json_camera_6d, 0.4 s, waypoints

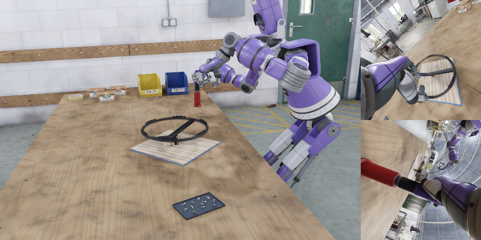R 59 -247 2201, -90 39 -19, 31 25 -92, 0, tips 65 96 79, 22 59 94, 5 53 89, -12 48 82. L 122 -141 1533, 4 95 32, 99 1 -14, 13, tips 17 -27 106, 18 -67 108, 6 -44 74, -10 -40 66. Base. Camera 646, -4 -95 -32
{"right": {"position": [0.059, -0.247, 2.201], "rotation": [0.310, 0.885, 0.348, 0.308, 0.253, -0.917], "gripper": 0.000, "thumb": [0.065, 0.096, 0.079], "index": [0.022, 0.059, 0.094], "middle": [0.005, 0.053, 0.089], "ring": [-0.012, 0.048, 0.082]}, "left": {"position": [0.122, -0.141, 1.533], "rotation": [0.135, -0.322, 0.937, 0.990, 0.010, -0.139], "gripper": 0.013, "thumb": [0.017, -0.027, 0.106], "index": [0.018, -0.067, 0.108], "middle": [0.006, -0.044, 0.074], "ring": [-0.010, -0.040, 0.066]}, "base": [0.000, 0.000, 0.000]}

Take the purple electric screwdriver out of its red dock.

{"right": {"position": [0.057, -0.247, 2.200], "rotation": [0.307, 0.887, 0.345, 0.304, 0.253, -0.919], "gripper": 0.000, "thumb": [0.064, 0.096, 0.080], "index": [0.022, 0.056, 0.090], "middle": [0.005, 0.049, 0.083], "ring": [-0.012, 0.046, 0.078]}, "left": {"position": [0.122, -0.141, 1.533], "rotation": [0.135, -0.322, 0.937, 0.990, 0.009, -0.139], "gripper": 0.013, "thumb": [0.017, -0.027, 0.106], "index": [0.018, -0.067, 0.108], "middle": [0.006, -0.044, 0.074], "ring": [-0.010, -0.040, 0.066]}, "base": [0.000, 0.000, 0.000]}
